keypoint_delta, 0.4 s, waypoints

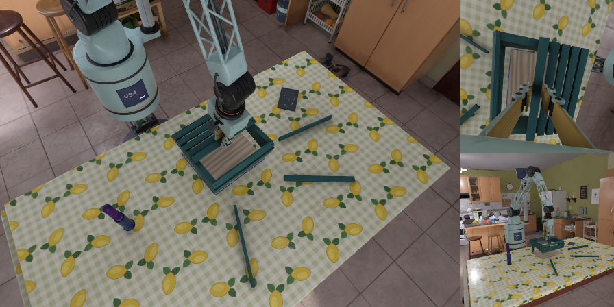R -30 841 547, -13 98 16, -61 -20 77, 25. Base. Camera 1050, 0 87 50, 100 0 0

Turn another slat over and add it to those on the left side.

R500507502485495517515505479 B500500500
